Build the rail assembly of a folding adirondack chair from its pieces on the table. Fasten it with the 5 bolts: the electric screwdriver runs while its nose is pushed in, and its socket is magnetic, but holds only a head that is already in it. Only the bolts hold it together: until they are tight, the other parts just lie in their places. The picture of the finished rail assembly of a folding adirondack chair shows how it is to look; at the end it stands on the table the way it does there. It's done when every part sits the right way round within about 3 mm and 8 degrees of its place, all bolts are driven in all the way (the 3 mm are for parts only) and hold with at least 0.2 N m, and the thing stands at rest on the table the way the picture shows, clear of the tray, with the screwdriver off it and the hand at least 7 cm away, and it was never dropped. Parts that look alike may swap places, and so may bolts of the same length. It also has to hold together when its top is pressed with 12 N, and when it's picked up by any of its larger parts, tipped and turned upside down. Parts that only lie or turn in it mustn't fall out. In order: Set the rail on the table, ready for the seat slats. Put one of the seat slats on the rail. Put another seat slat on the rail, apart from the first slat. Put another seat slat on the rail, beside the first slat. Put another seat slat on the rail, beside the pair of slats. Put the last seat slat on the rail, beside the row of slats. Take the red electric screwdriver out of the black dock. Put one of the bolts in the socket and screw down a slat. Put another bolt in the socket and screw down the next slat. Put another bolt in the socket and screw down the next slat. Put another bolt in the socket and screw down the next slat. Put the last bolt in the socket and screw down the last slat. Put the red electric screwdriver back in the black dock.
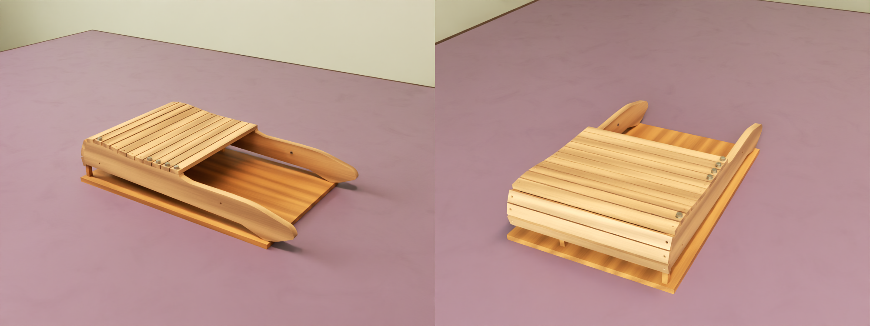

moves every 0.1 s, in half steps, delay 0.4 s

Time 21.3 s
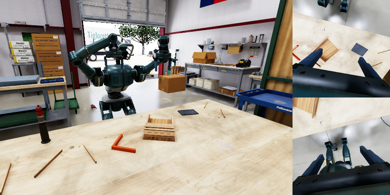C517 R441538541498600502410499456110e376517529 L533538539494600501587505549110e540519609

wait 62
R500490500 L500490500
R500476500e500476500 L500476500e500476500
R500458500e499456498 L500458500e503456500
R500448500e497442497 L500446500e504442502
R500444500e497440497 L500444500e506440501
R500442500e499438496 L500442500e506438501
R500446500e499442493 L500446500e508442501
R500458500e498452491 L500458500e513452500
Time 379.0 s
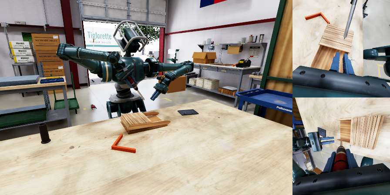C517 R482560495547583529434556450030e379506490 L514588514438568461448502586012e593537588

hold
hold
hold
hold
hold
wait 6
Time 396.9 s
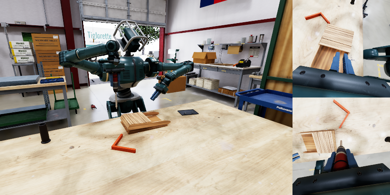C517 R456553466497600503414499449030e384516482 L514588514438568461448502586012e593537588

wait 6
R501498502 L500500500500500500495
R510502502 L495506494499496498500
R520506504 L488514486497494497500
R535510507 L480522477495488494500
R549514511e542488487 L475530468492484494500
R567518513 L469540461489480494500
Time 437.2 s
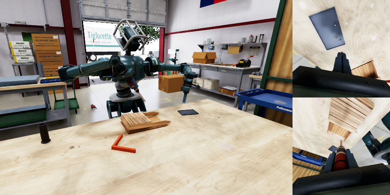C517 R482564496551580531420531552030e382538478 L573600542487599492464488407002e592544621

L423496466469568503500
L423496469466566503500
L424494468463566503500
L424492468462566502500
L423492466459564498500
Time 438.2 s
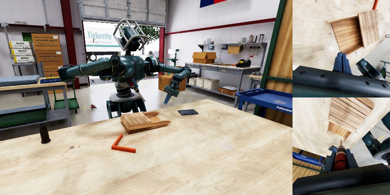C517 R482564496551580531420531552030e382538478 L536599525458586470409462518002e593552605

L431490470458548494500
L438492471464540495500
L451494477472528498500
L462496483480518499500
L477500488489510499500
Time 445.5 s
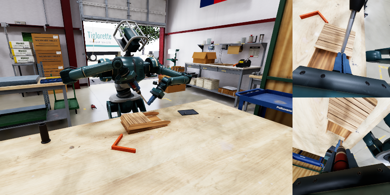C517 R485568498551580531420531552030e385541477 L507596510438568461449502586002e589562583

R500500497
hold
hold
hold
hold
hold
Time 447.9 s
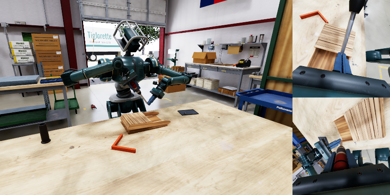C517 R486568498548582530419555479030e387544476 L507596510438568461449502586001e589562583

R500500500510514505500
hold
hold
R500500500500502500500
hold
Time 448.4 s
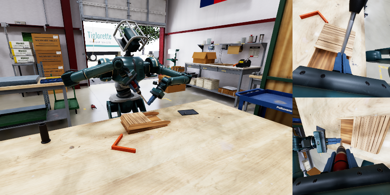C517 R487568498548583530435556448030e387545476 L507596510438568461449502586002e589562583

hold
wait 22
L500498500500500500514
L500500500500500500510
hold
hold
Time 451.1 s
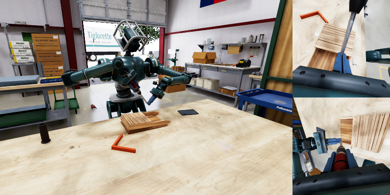C517 R487568498548583530434556450030e387545476 L507596510438568461449502586002e589562583

hold
hold
hold
hold
hold
R499496498 L501496502
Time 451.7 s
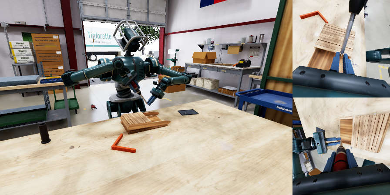C517 R487568498547583529434556450030e387545476 L507596510438568461449502586012e589562583

R497490497 L505492503
R501488489498500507500 L508488503500498500500
R510490478493502514500 L510488502499496498500
R524494466490504522500 L506492495497492497500
R534496454486504530500 L495498485493488495495
R548504445482506537500 L482512473491484492500
R560514438477506544500e624450488 L469528461489480491500
R560522440479508542500 L465540456488478492500
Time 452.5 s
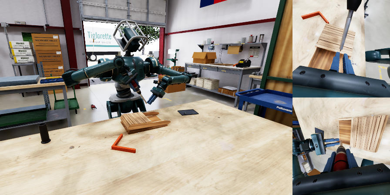C517 R487566495543586528431551449030e391543475 L508594511438568460448502585012e589561585

R552524450480506535500 L465544456488480492500
R538524462484504527500 L470546465489484494500
R526526472487502519500 L478544477493488495500
R515522484494502511500 L490538488496492498500
R508516493 L496530495
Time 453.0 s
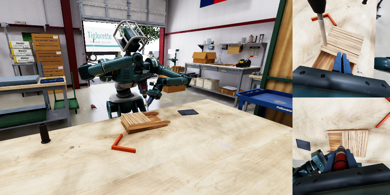C517 R499569481512599511417517447030e418533471 L503599503450568446436513576003e586566577

R502508499 L499520498499498498500
L500512500
hold
L501502502
hold
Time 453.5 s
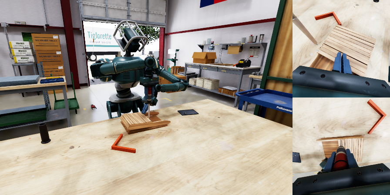C517 R506574475497600503414499449030e432531473 L498609498457566438430519569003e580575573

hold
hold
hold
hold
hold
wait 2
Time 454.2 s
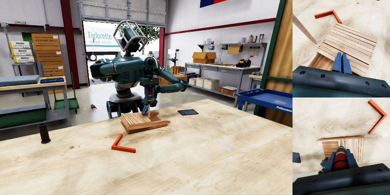C517 R506575475497600503414499449030e431532473 L498611498458566438430519568003e579576573

hold
hold
hold
hold
hold
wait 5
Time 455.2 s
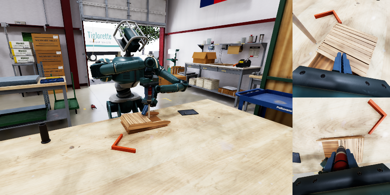C517 R506575475497600503414499449030e431532473 L498611498458566438430519568003e579576573

hold
hold
hold
hold
hold
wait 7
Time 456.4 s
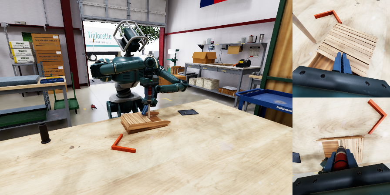C517 R506575475497600503414499449030e431532473 L498611498458566438430519568003e579576573

hold
R498504501
R497514503
R497518503
R497510503
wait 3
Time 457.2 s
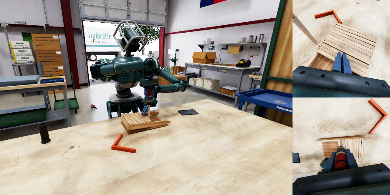C517 R505577475497600503414499449030e431532472 L498611498458566438430519568003e579576573

hold
hold
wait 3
R501502502
R501504502
R500506500
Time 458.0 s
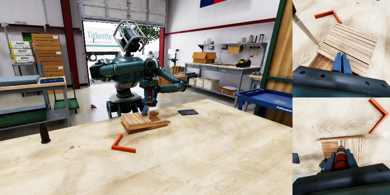C517 R505578475497600503414499449030e431533472 L498611498458566438430519568003e579576573

R500506500
R500506500
R500506500
R500506500
R500506500
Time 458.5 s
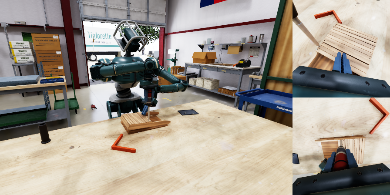C517 R505579475497600503414499449030e431533472 L498611498458566438430519568003e579576573

R500506500
R500498500
hold
hold
hold
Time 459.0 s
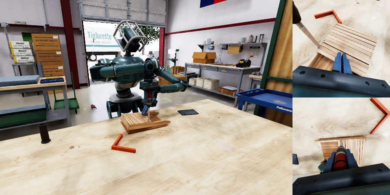C517 R505581475497600503414499449030e431534472 L498611498458566438430519568003e579576573

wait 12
R498500501
R497500500
R497500500
R497500500
hold
hold
hold
R500500500
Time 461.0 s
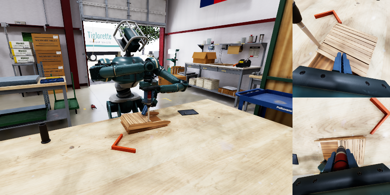C517 R505581475498600503414499449030e430535472 L498611498458566438430519568003e579576573

hold
hold
hold
hold
hold
hold
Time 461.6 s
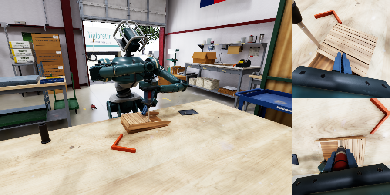C517 R505581475498600503414499449030e430535472 L498611498458566438430519568003e579576573

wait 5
L500504500
L501508502
L501508502
L501508502
L500508500
L500510503
hold
hold
hold
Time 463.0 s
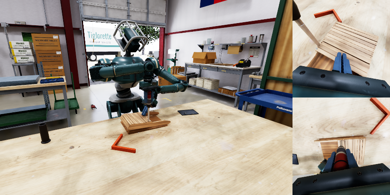C517 R505581475498600503414499449030e430535472 L498612498458566438430519568003e579577574

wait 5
Le477548520
hold
R500504500
R500512500 L500508500
R500516500
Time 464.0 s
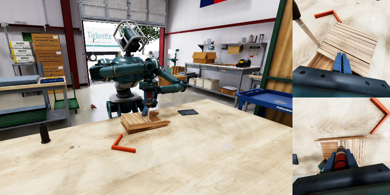C517 R505581475498600503414499449030e430535472 L498612499458565437430520568003e579577574

R500518500
hold
hold
R500514500
hold
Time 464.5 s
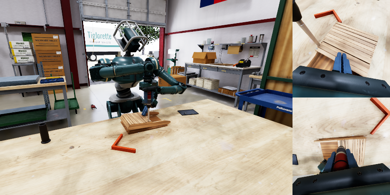C517 R505582475498600502414499449030e430535472 L498612499458566437430520568003e577583577

hold
hold
R499516498
hold
hold
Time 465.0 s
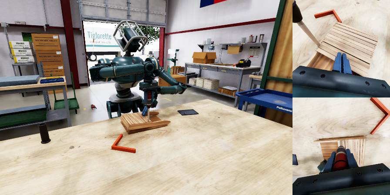C517 R505582475498600502414499449030e430535472 L498612499458566437430520568003e577583577

R500514500
L500510500
R500514500
hold
R500516500
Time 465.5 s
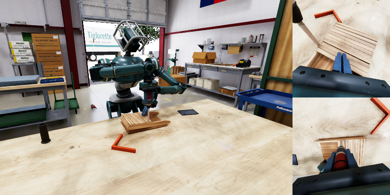C517 R505582475498600502414499449030e430535472 L498612499458566437430520568003e577583577

hold
hold
hold
hold
hold
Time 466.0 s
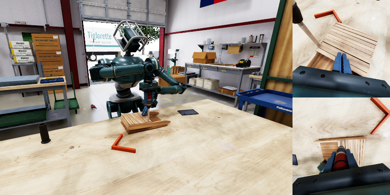C517 R505582475498600502414499449030e430535472 L498612499458565437430520568003e577583577

hold
R499516498
hold
hold
hold
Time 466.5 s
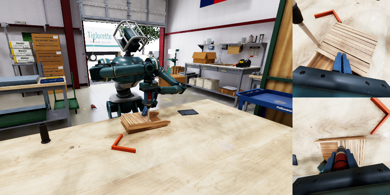C517 R505583475498600502414499449030e430536472 L498612499458565437430520568003e577583577

hold
hold
hold
R500516500
hold
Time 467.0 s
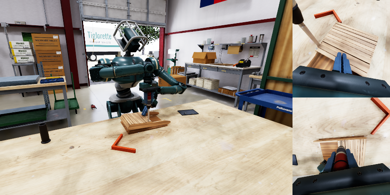C517 R505583475498600502414499449030e430536472 L498612499458565437430520568003e577583577

hold
hold
hold
hold
hold
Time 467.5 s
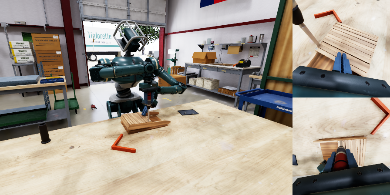C517 R505583475498600502414499449030e430536472 L498612499458565437430520568003e577583577

hold
hold
hold
hold
hold
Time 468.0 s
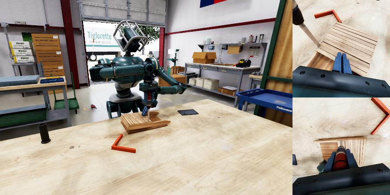C517 R505583475498600502415499448030e430536472 L498612499458565437430520568003e577583577

Re503538500
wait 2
R499510498 L501508502
R499502498
R499496498
R498488501 L501510502
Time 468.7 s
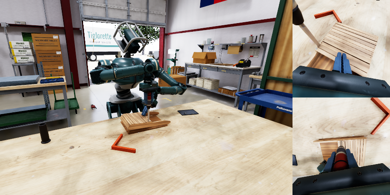C517 R505583475498600502414499449030e431540472 L498612499458565437430520568003e577584576

R498480501
R500468500
R500464500
R502474499
R502482499e500480503
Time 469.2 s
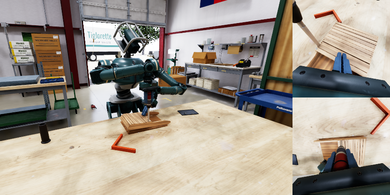C517 R505582475498600502414499449030e431539472 L498612499457565437430520568003e577584576

R502490499
hold
hold
hold
R500500500
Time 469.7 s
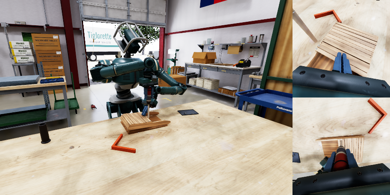C517 R505575475497600503414499449030e431535473 L498612499457565437430520568003e577584576

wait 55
L501508502
R497496503502504499500 L501502502
R492494507503510495500 L501496502
R483490514506520489500 L507482505500504494500
R476486521511528485500 L515470508499508490508
R467480526517540483500 L533464517498516483500
R462478530520548480500 L549466523497524476500
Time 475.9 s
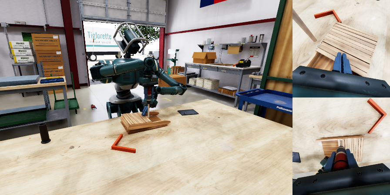C517 R505575475498600503414499450030e431534473 L498612499458566438430519568003e577585576

R458474534526554478500 L567470535497536466500
R455472536529554478500 L581480541496544459500
R452472536533554480500 L592488548496552456500e540426555
R453474538535552483500 L599494550498556454500
R459476535535548483500 L601498550499558456500
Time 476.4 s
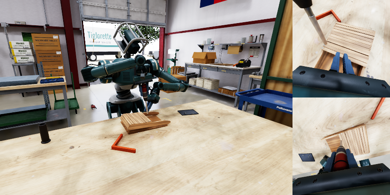C517 R499572480511599511405514473030e417537471 L503606501459569441438526574011e582576577

R467482532532542485500 L600500551500560457500
R476488524526532491500 L600502551502562459500
R484494519520522493500 L603502551506564461500
R492498512513512497500 L603504551507566462500
R497502505506506498500 L603506551508566467500
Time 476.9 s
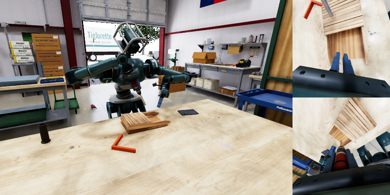C517 R485565491541588526410532531030e393541474 L528600512466583456494545589011e592559591

R500502503 L603510551511566470500
L600512551512566471500
L596518549512566474500
L593522546513564478500e498488528
Re500494500 L581532541513556481500
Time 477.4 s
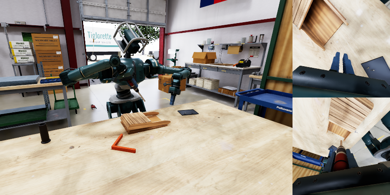C517 R481564496551580531420531552030e384543477 L554600524476594476557533575011e594552606

L566540533511546485500
L547550523509532489500
L532554515508522493500
L517548507503512495500
R500498500 L505542503
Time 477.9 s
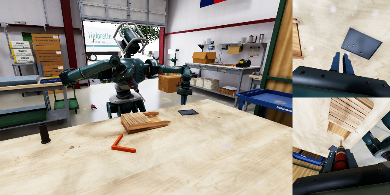C517 R481564496551580531420531552030e384543477 L577605536489599496594511533011e593549615

L498530501500500500500
L500518500
L500508500
hold
hold
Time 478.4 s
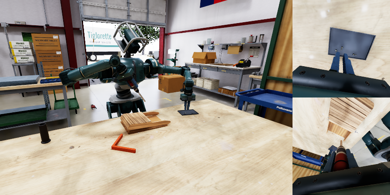C517 R481564496551580531420531552030e384543478 L584618539495600503599504516011e593551615

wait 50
L500500503500502500500
L500504506500506500500
L498510510500510500500
L497514515500514500500
L497514515499514498500
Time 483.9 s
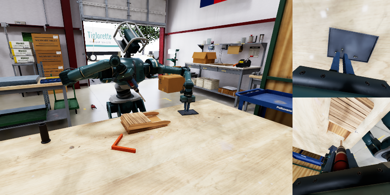C517 R481564496551580531420531552030e384543478 L584620539495600503599505516011e593552614

L499512511
L500510506500504500500
hold
hold
hold
